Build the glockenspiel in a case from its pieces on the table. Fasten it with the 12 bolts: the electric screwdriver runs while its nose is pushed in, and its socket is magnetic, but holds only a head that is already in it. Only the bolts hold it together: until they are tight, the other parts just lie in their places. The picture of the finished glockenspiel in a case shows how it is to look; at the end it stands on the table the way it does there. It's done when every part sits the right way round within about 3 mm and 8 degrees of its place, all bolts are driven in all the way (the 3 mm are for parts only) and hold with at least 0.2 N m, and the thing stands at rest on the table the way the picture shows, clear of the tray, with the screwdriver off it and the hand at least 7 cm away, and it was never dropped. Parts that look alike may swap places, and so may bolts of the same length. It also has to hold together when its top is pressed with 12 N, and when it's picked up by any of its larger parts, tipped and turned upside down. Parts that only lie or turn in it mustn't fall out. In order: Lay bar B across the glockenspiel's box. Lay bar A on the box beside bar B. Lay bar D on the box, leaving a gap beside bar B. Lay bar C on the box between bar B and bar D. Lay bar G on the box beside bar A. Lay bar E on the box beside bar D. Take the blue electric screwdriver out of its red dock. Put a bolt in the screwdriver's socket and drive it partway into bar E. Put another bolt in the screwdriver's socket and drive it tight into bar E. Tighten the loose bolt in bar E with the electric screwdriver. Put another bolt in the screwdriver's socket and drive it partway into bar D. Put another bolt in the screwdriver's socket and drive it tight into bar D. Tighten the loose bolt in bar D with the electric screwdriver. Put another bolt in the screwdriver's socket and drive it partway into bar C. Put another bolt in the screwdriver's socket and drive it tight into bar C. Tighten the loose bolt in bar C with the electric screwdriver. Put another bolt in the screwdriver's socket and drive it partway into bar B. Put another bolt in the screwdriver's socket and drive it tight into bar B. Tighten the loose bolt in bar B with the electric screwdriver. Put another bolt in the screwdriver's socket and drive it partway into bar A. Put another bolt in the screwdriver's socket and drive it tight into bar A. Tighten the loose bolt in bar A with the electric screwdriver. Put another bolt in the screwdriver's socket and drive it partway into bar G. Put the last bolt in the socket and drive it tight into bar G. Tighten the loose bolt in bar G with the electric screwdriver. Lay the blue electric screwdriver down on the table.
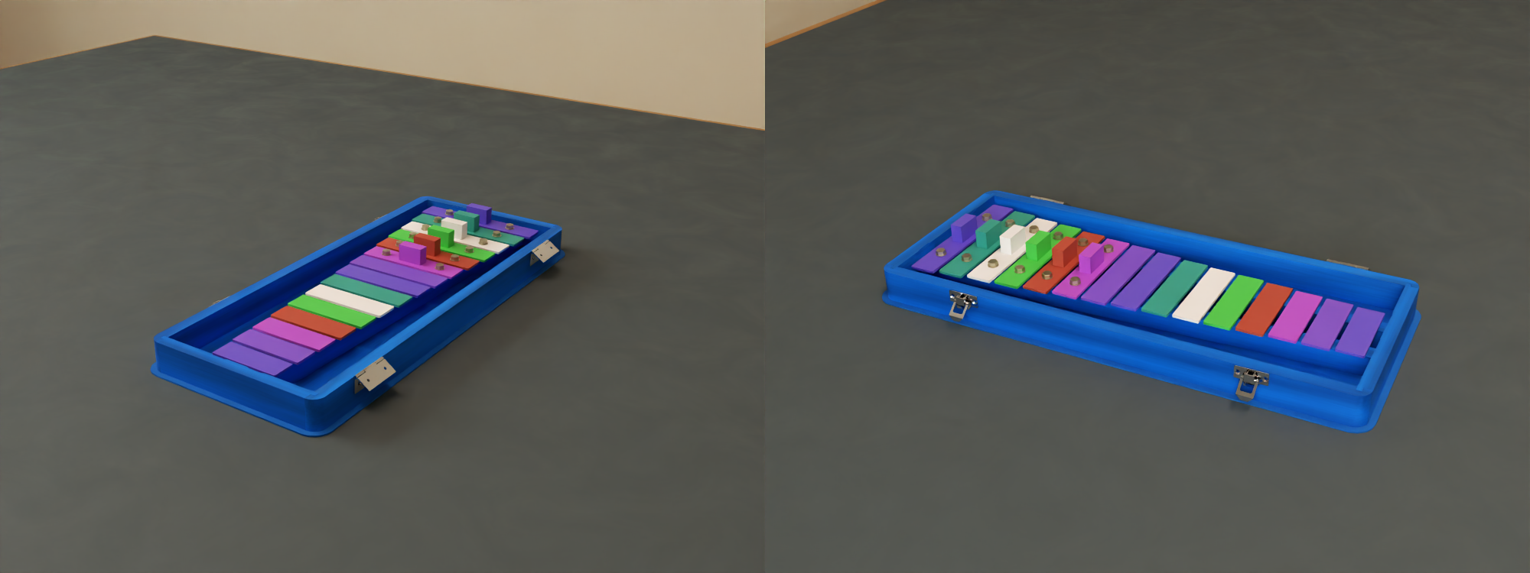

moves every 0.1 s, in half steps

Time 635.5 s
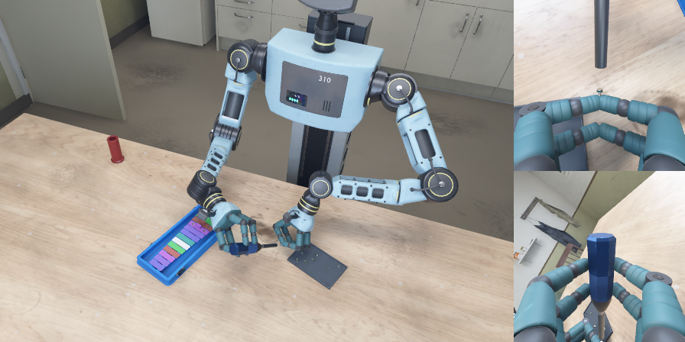C542 R499715417559518422446582478021t519483629i519520631m481521631r481483629e478713533 L529740436465587466434503575000t518505608i519496608m481495609r481505608e623688449

R504504505
hold
hold
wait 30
L497496497497502499500
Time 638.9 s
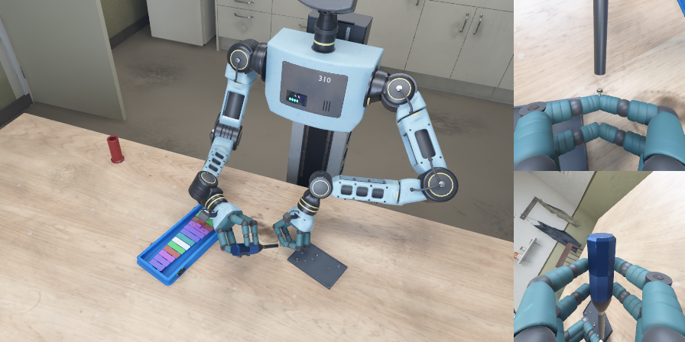C542 R500716417559518422446582479021t519483629i519520631m481521631r481483629e479714533 L529740436465587466434503575000t518505608i519496608m481495609r481505608e623688449

L492492493497504499500
L489490490
L489488490497502499500
L493490494
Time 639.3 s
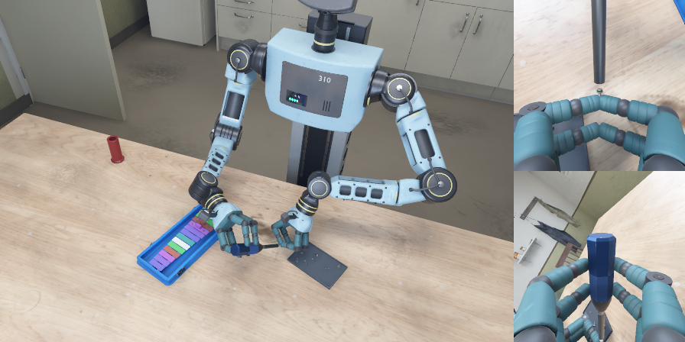C542 R500716417559518422446582479021t519483629i519520631m481521631r481483629e479714533 L528739434465587465435504576000t518505608i519496608m481495609r481505608e622688448

hold
hold
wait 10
L498498501
hold
